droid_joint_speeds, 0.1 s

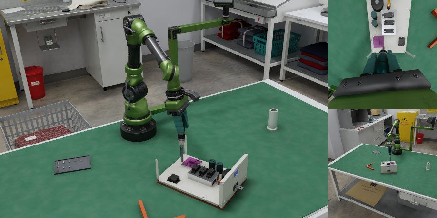R joints -26 2 -25 115 -9 64 125, 357 36 195, 15 11 -98, 58 -82 0, 31. Camera 1417 -569 905, -79 40 -46, 47 88 -4

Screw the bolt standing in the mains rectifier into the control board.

[0.00, 0.01, 0.00, 0.05, 0.03, -0.07, 0.01, 1.00]
